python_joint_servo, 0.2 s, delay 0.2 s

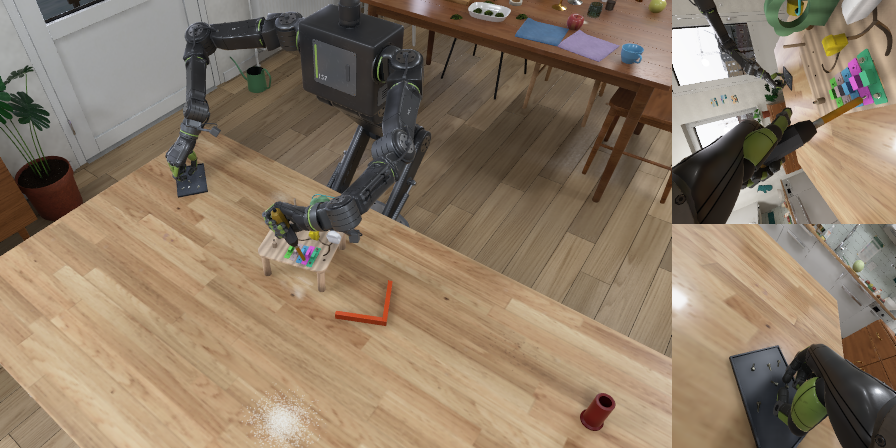R joints 74 64 -97 105 -137 47 -118, 508 -306 775, 0 0 -100, 100 0 0, 0, tips 18 36 106, 18 58 108, 7 43 74, -10 40 66, -21 39 59. L joints 77 28 -39 30 106 -86 -148, 690 245 980, 73 -42 -54, 53 85 4, 0, tips 65 -96 79, 21 -33 77, 5 -29 62, -11 -28 57, -27 -37 67. Torso joints 360. Base. Camera 1253 895 1890, -55 -43 -71, -60 80 -2
right.servo_j([1.290, 1.123, -1.701, 1.835, -2.394, 0.825, -2.068])
right.gripper.move(0.000)
right.move_thumb(0.018, 0.036, 0.106)
right.move_index(0.018, 0.058, 0.108)
right.move_middle(0.007, 0.043, 0.074)
right.move_ring(-0.010, 0.040, 0.066)
right.move_little(-0.021, 0.039, 0.059)
left.servo_j([1.344, 0.490, -0.673, 0.519, 1.847, -1.505, -2.578])
left.gripper.move(0.000)
left.move_thumb(0.065, -0.096, 0.079)
left.move_index(0.021, -0.033, 0.077)
left.move_middle(0.005, -0.029, 0.062)
left.move_ring(-0.011, -0.028, 0.057)
left.move_little(-0.027, -0.037, 0.067)
torso.move(0.360)
base.move(0.000, 0.000, 0.000)

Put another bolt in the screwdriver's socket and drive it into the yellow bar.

right.gripper.move(0.001)
right.move_thumb(0.017, 0.036, 0.106)
right.move_index(0.018, 0.059, 0.107)
right.move_middle(0.006, 0.043, 0.074)
left.servo_j([1.358, 0.477, -0.678, 0.492, 1.841, -1.509, -2.585])
left.move_thumb(0.064, -0.096, 0.080)
left.move_index(0.022, -0.033, 0.073)
left.move_middle(0.005, -0.030, 0.060)
left.move_ring(-0.011, -0.029, 0.055)
left.move_little(-0.028, -0.037, 0.065)
